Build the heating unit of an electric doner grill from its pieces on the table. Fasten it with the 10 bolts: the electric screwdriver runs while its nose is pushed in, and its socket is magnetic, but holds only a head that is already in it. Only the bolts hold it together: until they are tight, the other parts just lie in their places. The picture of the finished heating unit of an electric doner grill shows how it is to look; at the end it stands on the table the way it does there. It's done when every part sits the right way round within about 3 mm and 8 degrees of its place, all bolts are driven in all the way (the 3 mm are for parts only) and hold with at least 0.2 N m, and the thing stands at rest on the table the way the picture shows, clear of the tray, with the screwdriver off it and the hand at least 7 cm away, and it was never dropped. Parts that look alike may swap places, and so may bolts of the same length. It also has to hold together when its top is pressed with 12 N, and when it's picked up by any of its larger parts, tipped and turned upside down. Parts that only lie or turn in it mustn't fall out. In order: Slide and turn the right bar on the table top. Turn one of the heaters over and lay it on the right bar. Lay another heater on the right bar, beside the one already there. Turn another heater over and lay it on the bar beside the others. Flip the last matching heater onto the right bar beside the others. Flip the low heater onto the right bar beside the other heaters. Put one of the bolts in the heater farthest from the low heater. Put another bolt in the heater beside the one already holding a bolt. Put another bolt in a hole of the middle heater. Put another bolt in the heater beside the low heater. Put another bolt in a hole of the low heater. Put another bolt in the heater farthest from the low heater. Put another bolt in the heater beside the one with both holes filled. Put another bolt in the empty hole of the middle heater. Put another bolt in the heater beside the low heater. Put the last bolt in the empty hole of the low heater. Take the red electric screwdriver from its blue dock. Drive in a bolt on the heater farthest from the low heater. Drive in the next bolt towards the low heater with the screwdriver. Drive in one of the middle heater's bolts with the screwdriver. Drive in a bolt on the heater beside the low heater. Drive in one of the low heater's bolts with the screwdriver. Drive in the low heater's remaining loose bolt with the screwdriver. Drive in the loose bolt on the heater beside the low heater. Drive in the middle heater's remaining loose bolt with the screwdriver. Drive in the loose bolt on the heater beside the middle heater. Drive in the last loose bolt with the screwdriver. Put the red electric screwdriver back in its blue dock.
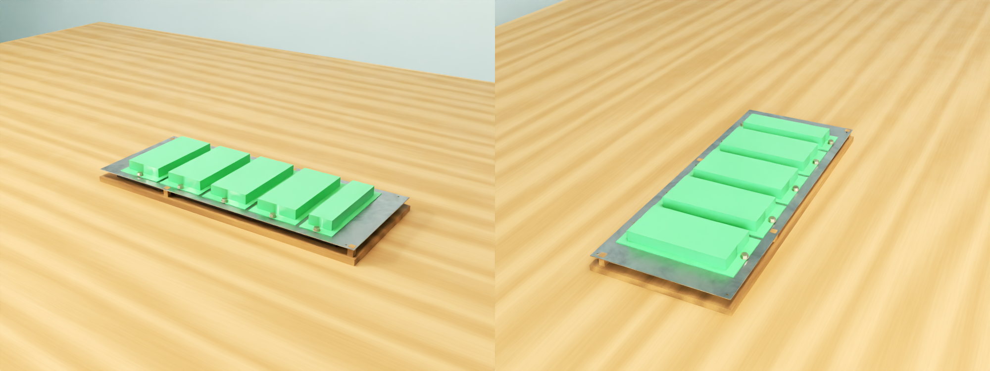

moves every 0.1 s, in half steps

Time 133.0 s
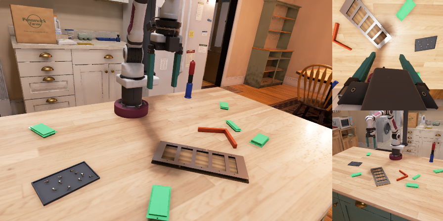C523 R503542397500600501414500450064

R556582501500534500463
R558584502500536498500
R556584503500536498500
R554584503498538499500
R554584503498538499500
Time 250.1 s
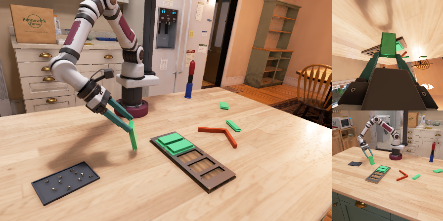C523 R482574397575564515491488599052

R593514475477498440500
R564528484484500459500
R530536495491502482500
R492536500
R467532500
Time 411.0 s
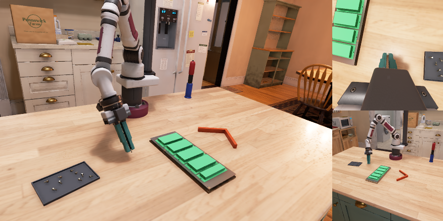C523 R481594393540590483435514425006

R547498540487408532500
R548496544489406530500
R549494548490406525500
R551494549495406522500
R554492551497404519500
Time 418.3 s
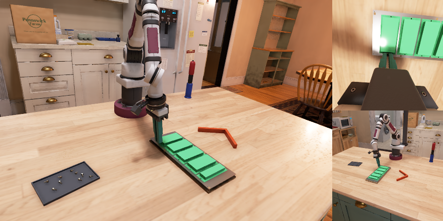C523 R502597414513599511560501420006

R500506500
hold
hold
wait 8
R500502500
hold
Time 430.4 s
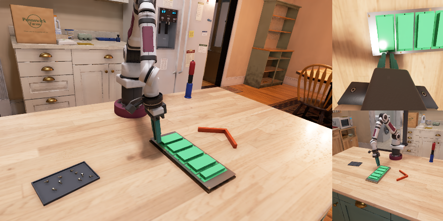C523 R501596413519598511540502408011

R475500483518602489500
R474498480520604489500
R476498477522604488500
R475498475523604486500
R475496473525602486500
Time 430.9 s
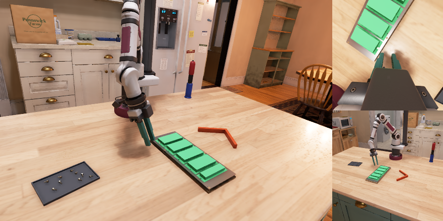C523 R495595408536593502452521415022

R472496470527600483500
R470498468526600481500
R467498467528600481500
R467500465530600478500
R464500463531598476500
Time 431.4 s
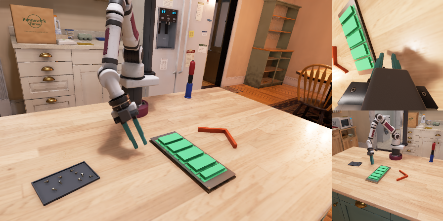C523 R488594399547587487412547491022

R462498464533598473500
R462498462534598471500
R459500459534596471500
R452500454534596469500
R447498453533594465500
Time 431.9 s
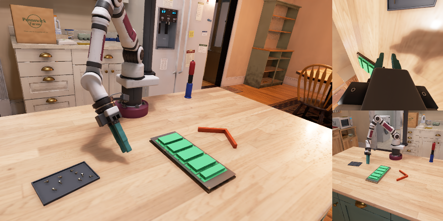C523 R477594388551581470455555571022

R446500449532594461500
R446502449531594459500
R443502446531594459500
R439498445531592457500
R437494445528588454500
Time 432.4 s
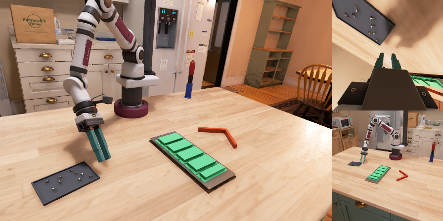C523 R462594374547574452542530586022

R436494448524586455500
R448500457518570463500
R466512471511546477500
R484516485506522490500
R495508495501508498500
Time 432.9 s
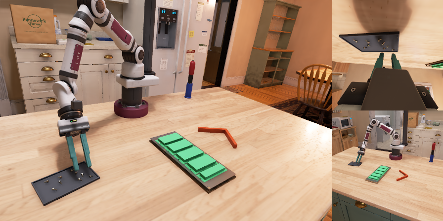C523 R451595365539570441583500555022

hold
R500500500
hold
R500500500
hold
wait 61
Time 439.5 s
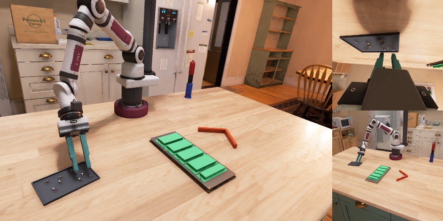C523 R451596365539570440584500555022

R500502500500500500488
R497506503500502500500
R495512503
R497514503500502500500
R498512500
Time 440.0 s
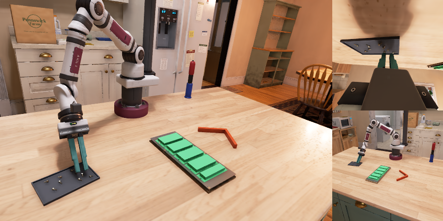C523 R450598365538570440584500554010

R500510500
R500510500
R500508500
R500506500
R500506500
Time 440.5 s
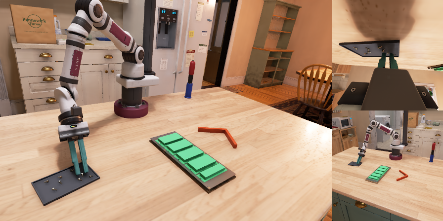C523 R450600365538570439584500553010

R500506500
R500506500
R500504500500500500490
hold
hold
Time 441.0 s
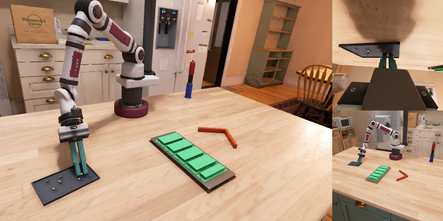C523 R450601365538570439585500553006

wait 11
R500500500
R500496500
R502492500
R504490501
R508492500
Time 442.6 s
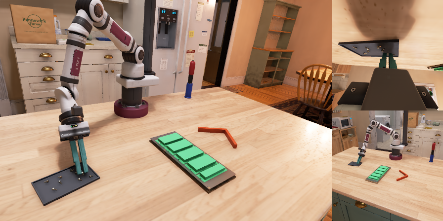C523 R451599365538570440585500553006

R508500500502500500500
R508506500
R506508501
R502506501
R500504500
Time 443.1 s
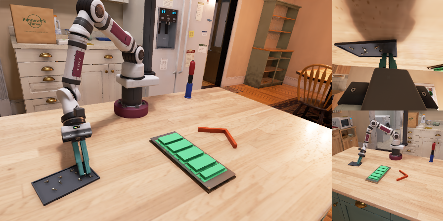C523 R452601366538570440584500554006

R500504500500502500515
R500502500500502500504
R500502500500500500500
hold
hold
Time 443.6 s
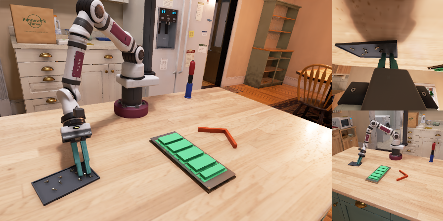C523 R452601365538570440585500553010

hold
R502500501498500499500
R502498501490500492500
R500498502480500486500
R499498502473500482500
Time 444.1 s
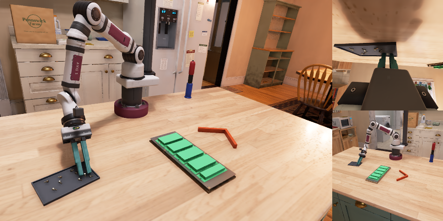C523 R452600366542562433585500553010

R499498502470500480500
R498498500471500482500
R498498500474500486500
R499500502485500491500
R499500502495500495500
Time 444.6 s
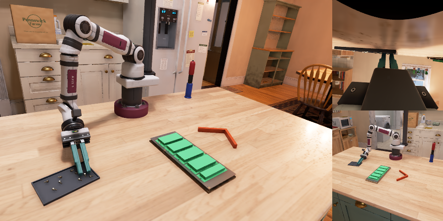C523 R451600366548542423585500553010

R500500500
hold
hold
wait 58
R502500500498498500500
R502502500
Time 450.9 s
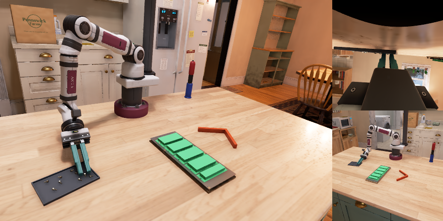C523 R452600366549541423584500554010

R501504498
R500504498500500500490
hold
hold
hold
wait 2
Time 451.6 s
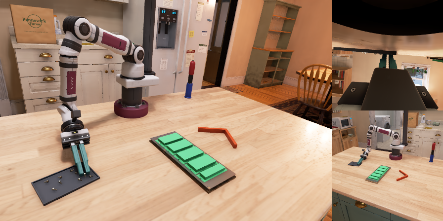C523 R452600366549541423584500554006

hold
hold
hold
hold
hold
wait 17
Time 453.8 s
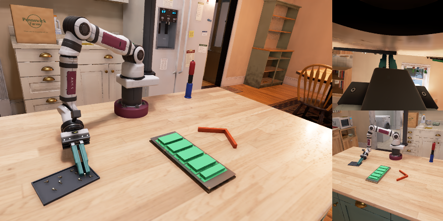C523 R452600366549541423584500554006

hold
hold
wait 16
R507494502497494505500
R514478507495488512500
R533472517486470528500
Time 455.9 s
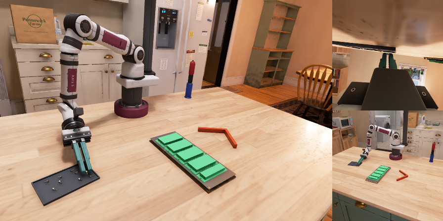C523 R454597367551542425581507558006

R554482526475450547500
R565494531465434558500
R564496536461426561500
R558494535459424559500
R552494535459424559500
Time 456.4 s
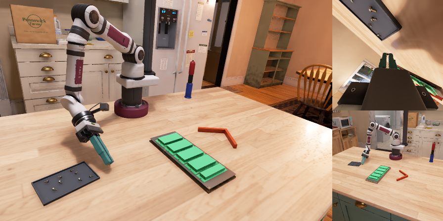C523 R470595375565551444521559578006

R546496530456422556500
R542494527456422554500
R537494524455420552500
R532494521457420550500
R530494520458418545500
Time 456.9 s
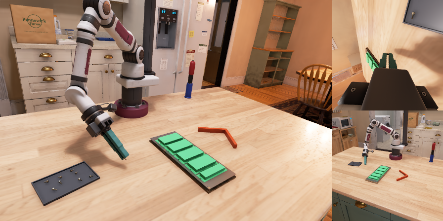C523 R480594382568566469444575536006

R527494518457416542500
R527494518458414539500
R529496518458412537500
R529496518459412535500
R529496518460410530500
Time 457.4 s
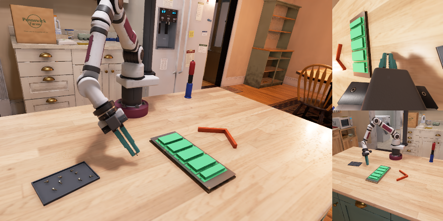C523 R487593388558581491425549455006

R531498519462408530500
R534498521464406527500
R536498522467406525500
R539496525469404524500
R544496528473404523500
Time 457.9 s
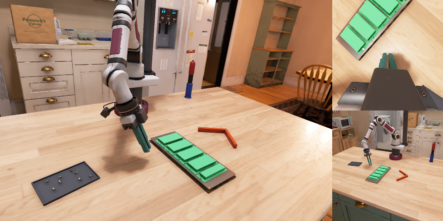C523 R495593394538592506483513402006

R551494531474404521500
R560488535478404520500
R569486539482408519500
R560494535487428515500
R539510523494454508500
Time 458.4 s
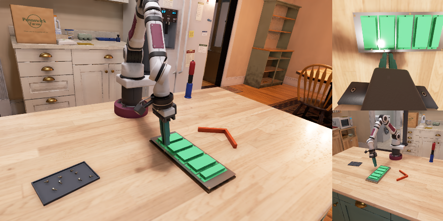C523 R510591402515598510555501417006

R519514512499478502500
R507508504
hold
hold
hold
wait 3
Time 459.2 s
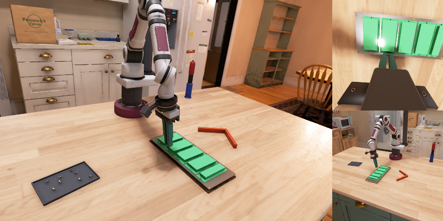C523 R511593403514598511560501420006

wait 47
R500502500
R500508498
R498514499
R498516499
R500516500
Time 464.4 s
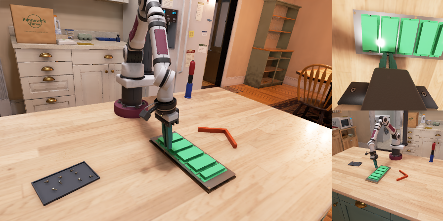C523 R511595403514598511560501420006

R500512500
R500510500
R500508500
R500506500
hold
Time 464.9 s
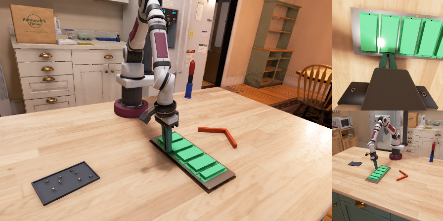C523 R511598403514598511560501420006

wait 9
R500502500
hold
R500504500
R500504500
R500504500
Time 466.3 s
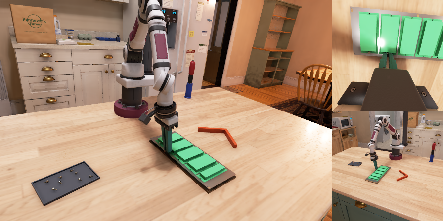C523 R511598403514598511560501420006

R500504500
R500504500498500500500
R500504498
hold
R500502500
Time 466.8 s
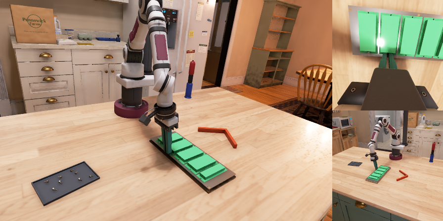C523 R511599402514598511560500420006

hold
R500502500
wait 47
R500502500498500500515
R500502500498500500505
hold
hold
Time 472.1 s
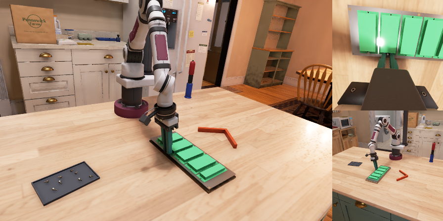C523 R511599402513599510560500420011

hold
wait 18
R500496500
R498478499502504500500
R490464494506514499500
R473474484514546499500
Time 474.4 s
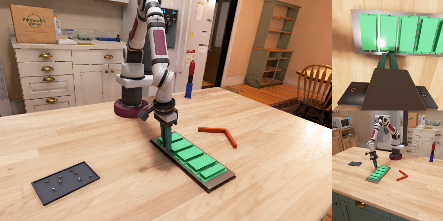C523 R509595402515598511553502415011

R458490473522576499511
R449500467531592499500
R448500463533596498500
R448498463535598500500
R451498467537596499500
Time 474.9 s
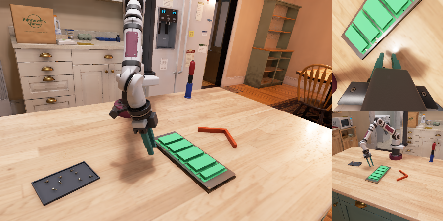C523 R497594393529593520475528407022

R452500464538594497500
R450500463538594497500
R448500465540592496500
R448500465542590496500
R448500465546590493500
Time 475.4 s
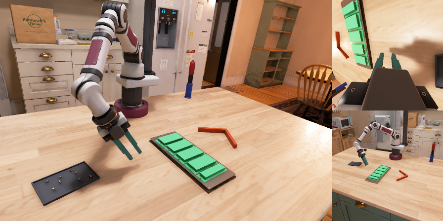C523 R485593384550584521422554470022

R448500465547588491500
R449498467549586488500
R449498467551584488500
R447498468552582485500
R444498466553580481500
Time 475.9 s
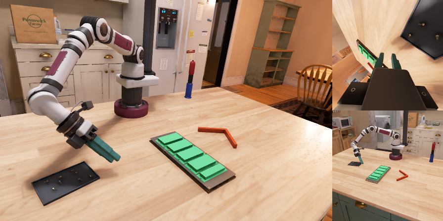C523 R471592375571569510438556555022

R444498466554578478500
R444498466556576476500
R446498464557574472500
R449498459556570468500
R451498460554564466500
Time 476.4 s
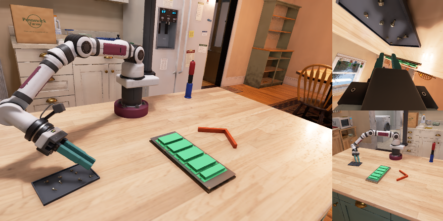C523 R457592365586550489500522598022

R456502465550556467500
R470518479534538477500
R483530490516520490500
R493522498
R498508499
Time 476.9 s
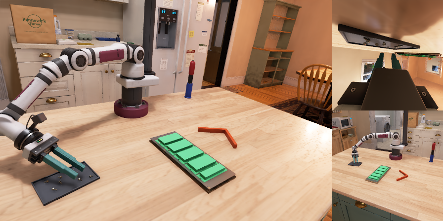C523 R451596362588541478524499597022

hold
hold
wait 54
R500502500500500500488
R498504500
R496508501
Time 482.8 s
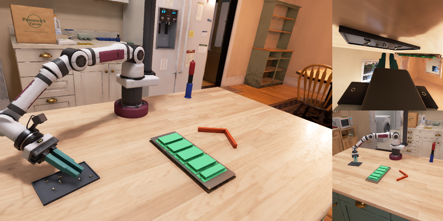C523 R451596361588542478524500597010

R496510501
R498510500
R500510500
R500510500
R500510500
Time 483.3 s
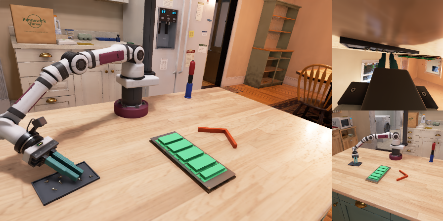C523 R450599362588542478524500597010

R500508500
R502506500
R502506500
R502506500
R502504500500500500490
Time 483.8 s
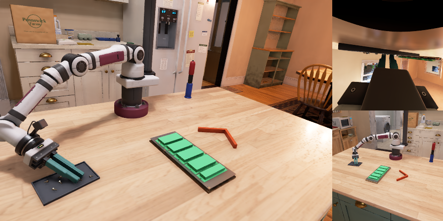C523 R451600361588542478524500597010

hold
R500504500
hold
hold
hold
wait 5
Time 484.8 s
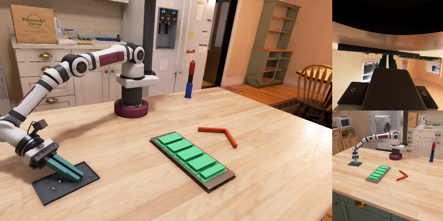C523 R451600361588541478524500597006

hold
hold
hold
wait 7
R500500500
R504482501497496503500
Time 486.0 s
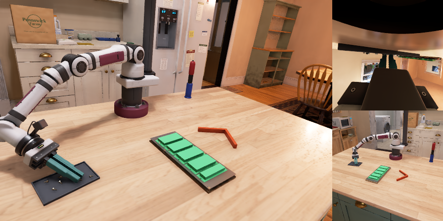C523 R451600361588542478524500597006

R511462503489488507500
R530468511472470519500
R548486521456450529500
R560494526446436532500
R563494530444428532500
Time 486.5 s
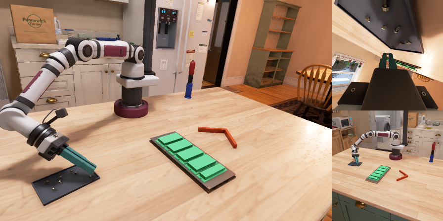C523 R461595366584555493485534593006

R561494530443426528500
R561496528445424526500
R560496526446420522500
R562496526447418519500
R564494527446418515500
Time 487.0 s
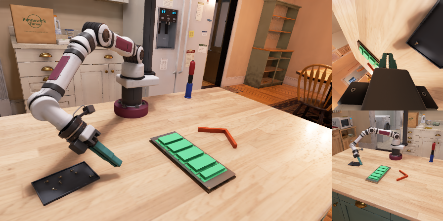C523 R477594373567573514428560536006

R562492528448418513500
R562490526451414512500
R562492524453412509500
R562492526454412507500
R560492526456412505500
